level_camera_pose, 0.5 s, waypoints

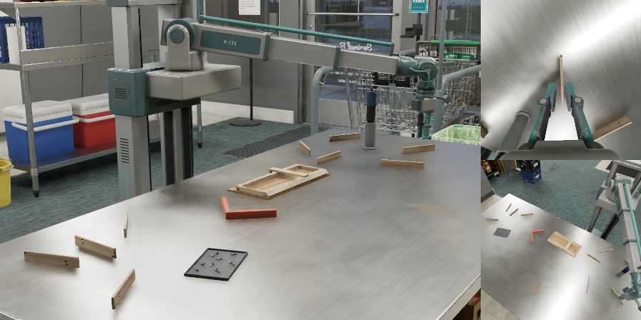R 643 512 2340, 0 100 0, 38 0 -92, 17. Base. Camera 578, 0 25 97, 100 1 0
R661628835500600500538500408017 B500500500

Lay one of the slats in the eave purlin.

R657634832500600500538500408017
